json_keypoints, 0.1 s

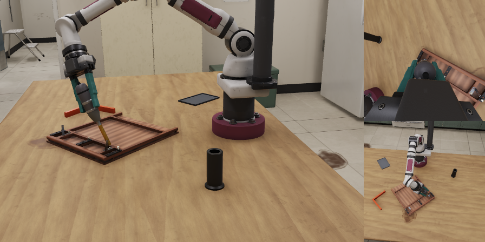R 461 106 907, -20 47 -86, 83 -38 -40, 35. Camera 360 1285 1254, -13 -94 -33, -99 14 -2
{"arm": {"points": [484.8, 49.3, 1010.1, 438.1, 116.5, 918.1, 484.0, 95.3, 895.9]}}

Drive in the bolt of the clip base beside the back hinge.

{"arm": {"points": [484.3, 49.5, 1013.4, 452.5, 109.9, 914.1, 469.5, 101.9, 905.9]}}
